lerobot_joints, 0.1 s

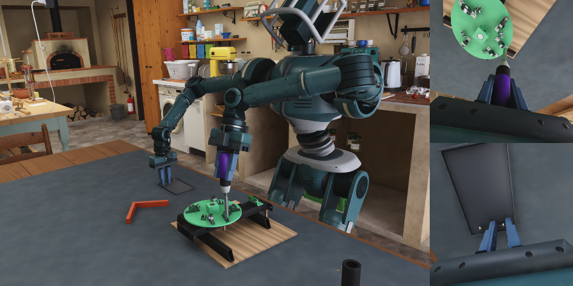R joints 67 77 -99 95 -99 59 -72, 376 -452 15, 0 0 -100, 100 4 0, 18. L joints 107 26 -109 102 -99 74 -93, 508 93 228, 35 7 -94, -17 98 1, 29. Torso joints 401. Base. Camera 1094 800 584, -60 -75 -28, -77 63 -5
{"right_j1.pos": 67.5, "right_j2.pos": 76.9, "right_j3.pos": -99.4, "right_j4.pos": 95.1, "right_j5.pos": -98.6, "right_j6.pos": 59.4, "right_j7.pos": -71.7, "right_grip.pos": 17, "left_j1.pos": 106.8, "left_j2.pos": 26.4, "left_j3.pos": -109.3, "left_j4.pos": 102.1, "left_j5.pos": -98.6, "left_j6.pos": 74.1, "left_j7.pos": -92.8, "left_grip.pos": 26, "t1.pos": 400.7, "forward.pos": 0.0, "left.pos": 0.0, "turn_left.pos": 0.0}

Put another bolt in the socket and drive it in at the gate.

{"right_j1.pos": 67.5, "right_j2.pos": 76.9, "right_j3.pos": -99.5, "right_j4.pos": 95.1, "right_j5.pos": -98.6, "right_j6.pos": 59.4, "right_j7.pos": -71.7, "right_grip.pos": 10, "left_j1.pos": 106.7, "left_j2.pos": 26.4, "left_j3.pos": -109.3, "left_j4.pos": 102.3, "left_j5.pos": -98.7, "left_j6.pos": 74.1, "left_j7.pos": -92.7, "left_grip.pos": 0, "t1.pos": 400.7, "forward.pos": 0.0, "left.pos": 0.2, "turn_left.pos": 0.0}
